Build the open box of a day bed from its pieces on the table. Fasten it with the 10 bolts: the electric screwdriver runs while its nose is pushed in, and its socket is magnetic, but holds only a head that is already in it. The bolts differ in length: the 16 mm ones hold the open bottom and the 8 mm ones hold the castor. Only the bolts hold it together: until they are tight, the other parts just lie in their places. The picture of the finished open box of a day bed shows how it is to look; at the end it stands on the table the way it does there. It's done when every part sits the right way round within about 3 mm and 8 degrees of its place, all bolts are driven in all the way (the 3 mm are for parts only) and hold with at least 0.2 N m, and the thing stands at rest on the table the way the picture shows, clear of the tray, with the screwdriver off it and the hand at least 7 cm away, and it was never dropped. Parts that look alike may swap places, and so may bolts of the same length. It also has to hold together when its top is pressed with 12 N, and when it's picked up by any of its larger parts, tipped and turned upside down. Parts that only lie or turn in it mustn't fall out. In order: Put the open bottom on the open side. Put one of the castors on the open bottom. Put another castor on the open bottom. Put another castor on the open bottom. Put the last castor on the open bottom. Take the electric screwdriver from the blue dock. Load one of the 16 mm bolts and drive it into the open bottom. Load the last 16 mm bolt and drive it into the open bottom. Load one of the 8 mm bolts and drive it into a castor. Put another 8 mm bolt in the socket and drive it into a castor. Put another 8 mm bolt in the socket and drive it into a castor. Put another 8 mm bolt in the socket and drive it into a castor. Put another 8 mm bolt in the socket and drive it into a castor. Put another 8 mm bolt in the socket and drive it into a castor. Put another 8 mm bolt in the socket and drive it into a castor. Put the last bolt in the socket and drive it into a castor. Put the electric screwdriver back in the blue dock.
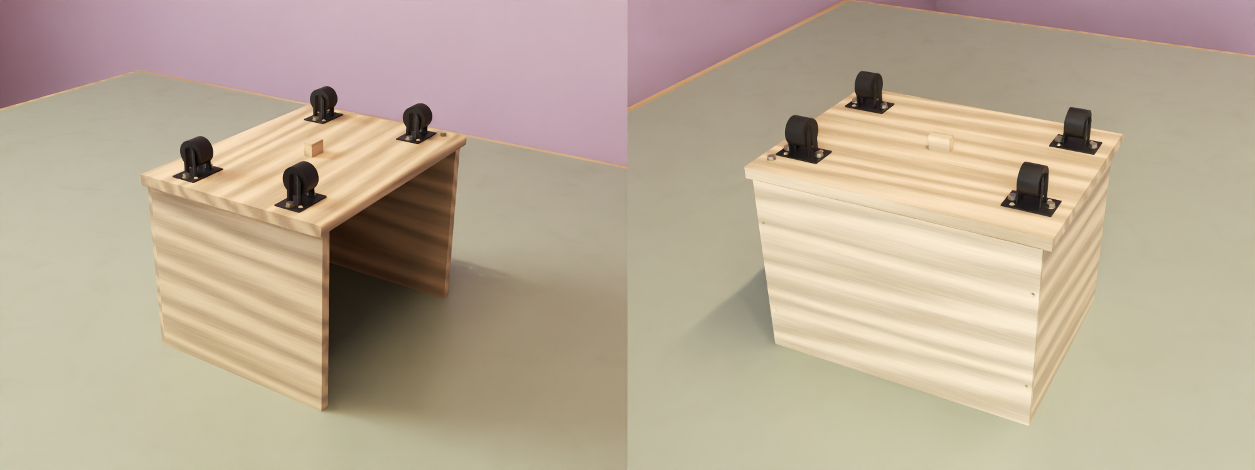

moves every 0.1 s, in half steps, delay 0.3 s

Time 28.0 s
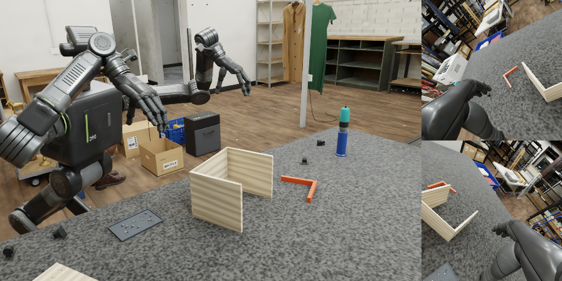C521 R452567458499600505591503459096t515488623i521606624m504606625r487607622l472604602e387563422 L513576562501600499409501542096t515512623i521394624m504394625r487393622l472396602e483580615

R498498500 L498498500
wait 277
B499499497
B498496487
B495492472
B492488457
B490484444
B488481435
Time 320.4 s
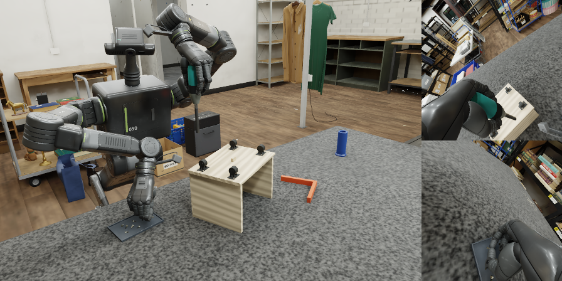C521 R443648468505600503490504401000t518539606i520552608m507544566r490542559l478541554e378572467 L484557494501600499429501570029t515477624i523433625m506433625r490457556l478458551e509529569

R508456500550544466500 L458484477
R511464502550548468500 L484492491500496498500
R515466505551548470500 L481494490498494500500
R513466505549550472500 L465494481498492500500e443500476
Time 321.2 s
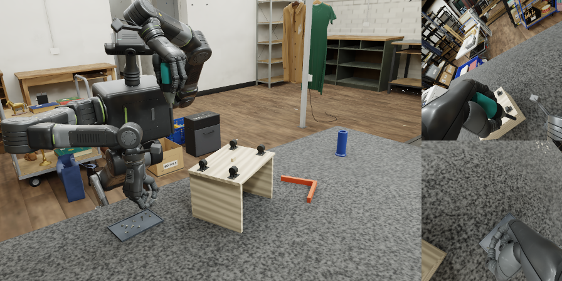C521 R449632470550577539456561435000t518539606i520552608m507544566r490542559l478541554e362574467 L465553481501600500420501559029t515477624i523433625m506433625r490457556l478458551e485527555

R514470509553554480500 L503524505
R514470507553554482500 L499520504
R514470507554552484500 L497514503t503473492
R512470508555552488500 L498510500
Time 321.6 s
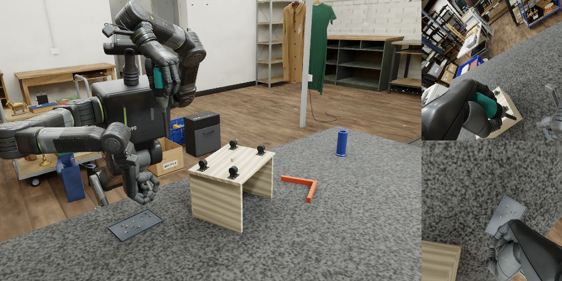C521 R453625471574555540450584477000t518539606i520552608m507544566r490542559l478541554e356577468 L462556479502600500418502558029t516477624i523433625m506433625r490457556l478458551e481528553

R515470511557552487500 L500508502
R513470513557552489500 L503506503t502473492
R513468513559552489500
R513466513559550491500e471510509
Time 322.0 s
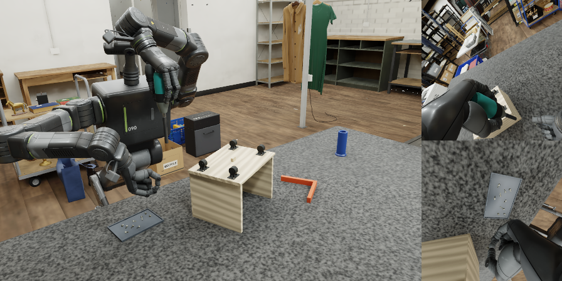C521 R456618471590534526459588525000t518539606i520552608m507544566r490542559l478541554e351581469 L461559479502600500418502558029t516477624i523433625m506433625r490457556l478458551e483529552

R514468515559548491500
R516466515561548490500t501502500
R516464515561546490500
R517464513562544492500
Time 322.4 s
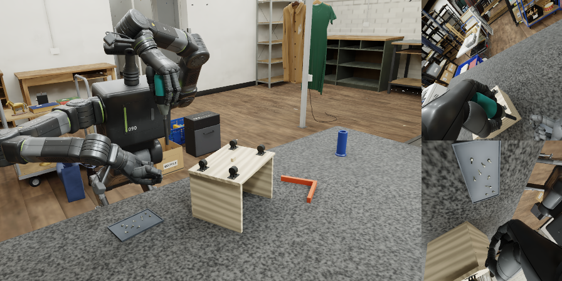C521 R460612471597522504481571567000t518539606i520552608m507544566r490542559l478541554e345584471 L461560479502600500418502558029t515477624i523433625m506433625r490457556l478458551e483530552

R517464511564544492500
R517462511562542492500
R516460509560538493500
R512460508546530494500t500503499i500497498
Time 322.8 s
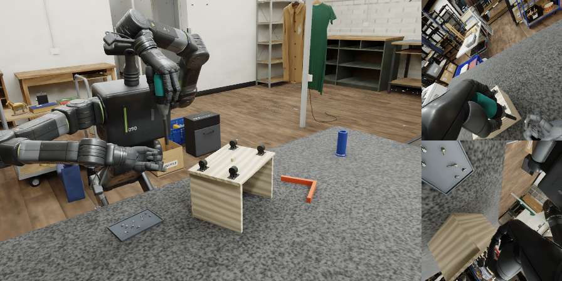C521 R463605472596520482509538592000t518539606i520552608m507544566r490542559l478541554e341586472 L461560479502600500418502558029t515477624i523433625m506433625r490457556l478458551e483530552

R506464507530520495500
R502474508514510497500
hold
hold
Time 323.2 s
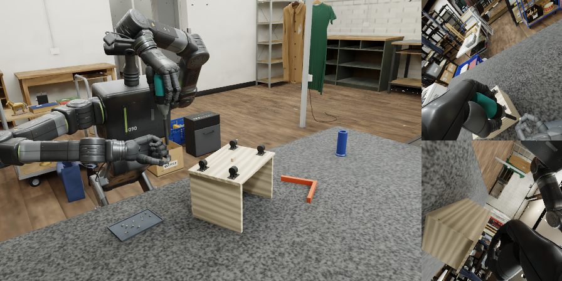C521 R465599471591525468533503594000t518539607i519551607m507544566r490542559l478541554e338586473 L461560479502600500418502558029t515477624i523433625m506433625r490457556l478458551e483530552

hold
hold
hold
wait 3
Rt500503498
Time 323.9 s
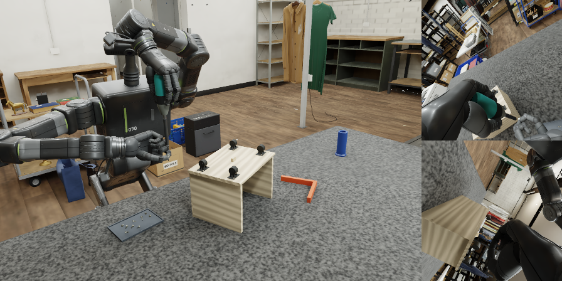C521 R465597471591526466535499594000t518539607i519551607m507544566r490542559l478541554e338585474 L461560479502600500418502558029t515477624i523433625m506433625r490457556l478458551e483530552

hold
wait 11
Ri501498499 L503500503
L504506501
Ri500498499 L506512501
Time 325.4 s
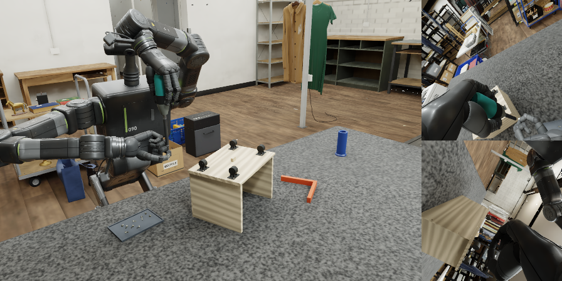C521 R465597471591526466535499594000t518539607i519551607m507544566r490542559l478541554e338585474 L461560479502600500418502558029t515477624i523433625m506433625r490457556l478458551e483530552

L508516500
L506514501e506502499
hold
hold
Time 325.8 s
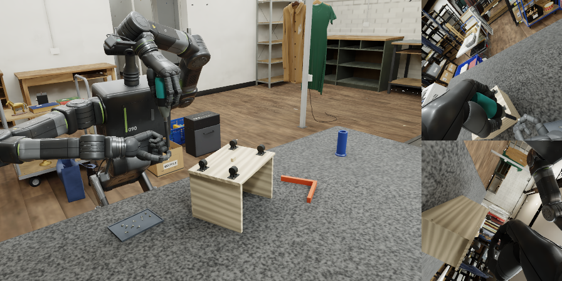C521 R465597471591526466535499594000t518539607i519552608m507544566r490542559l478541554e338585474 L462562478502600500418502558029t515477624i523433625m506433625r490457556l478458551e484531552

hold
hold
hold
hold
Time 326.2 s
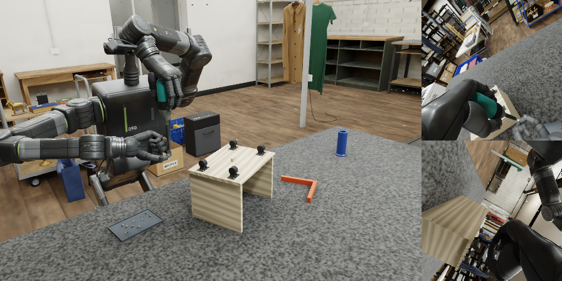C521 R465597472591526466535499594000t518539607i519552608m507544566r490542559l478541554e338585474 L463564478502600500418502558029t515477624i523433625m506433625r490457556l478458551e485531552

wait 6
Rt500505497i501496498
Rt501510494i502492495 L497498503
Rt502515491i503487492m500500499r500500499l500500499 L492502502
Rt502515490i503487491m500500498r500501498l500501498 L490504502
Rm500500498 L490504502
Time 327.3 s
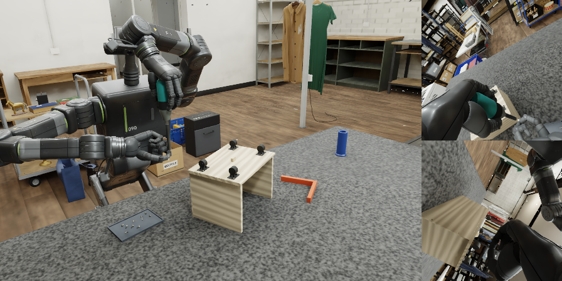C521 R465597471591526466535499594000t518539607i519552608m507544566r490542559l478541554e338585474 L463564478502600500418502558029t515477624i523433625m506433625r490457556l478458551e485531552

Rm500501498r500501498 L493504504
Rl500500499 L497504503
R501496504 L501502504
L505502503
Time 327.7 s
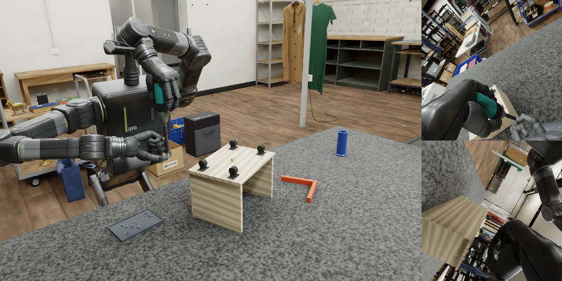C521 R465597471591526466535499594000t518539607i519551608m507544564r490542557l478542552e338585474 L461566477502600500418502558029t515477624i523433625m506433625r490457556l478458551e485531551

Rm500500499 L505504503
L505504505
L503504505
L503502505
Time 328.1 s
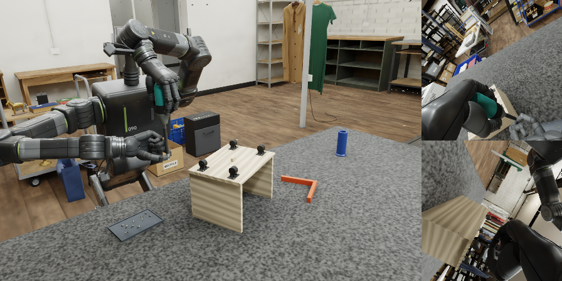C521 R465597472591526466535499594000t518539607i519551608m507545563r490543556l478542551e338585474 L461567477502600500418502558029t515477624i523433625m506433625r490457556l478458551e485532551

Rr500501499 L503502503
L505504503
Rt501515490
L499494504
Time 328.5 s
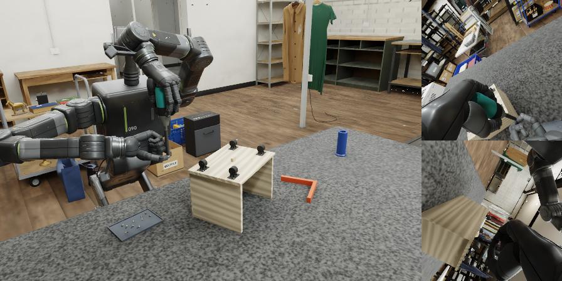C521 R465597472591526466535499594000t518539607i519551608m507545563r490543556l478542551e338585474 L462569478502600500418502558029t515477624i523433625m506433625r490457556l478458551e486532551

hold
hold
hold
hold
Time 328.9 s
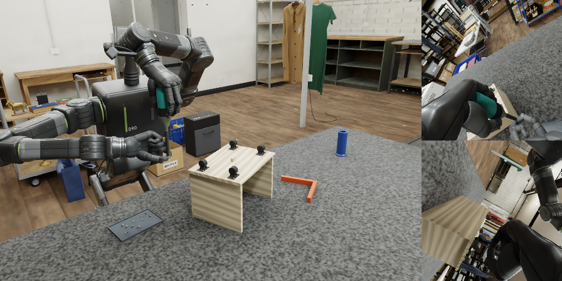C521 R465597471591526466535499594000t519539607i519551608m507545563r490543556l478542551e338585474 L462569478501600500418501558029t515477624i523433625m506433625r490457556l478458551e487533551

hold
Rt500515490i503487491
L500498502
L500500502
L500500502500514500500
L501500504500528500500
L501498504500540500500
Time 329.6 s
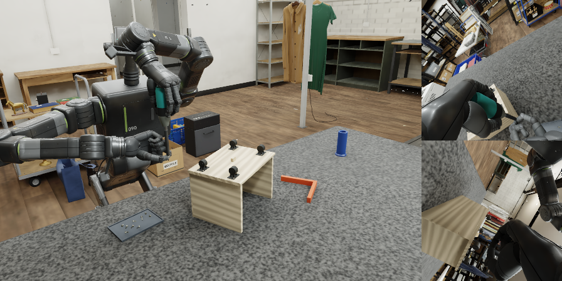C521 R465597472591526466535499594000t519539607i519551608m507545563r490543556l478542551e338585474 L462569478502600500418502558029t515477624i523433625m506433625r490457556l478458551e487532551

L501498504498542500500i498515495
Rt499515490 L501498504498542500500
L501498504500542500500
L501498504500542500500
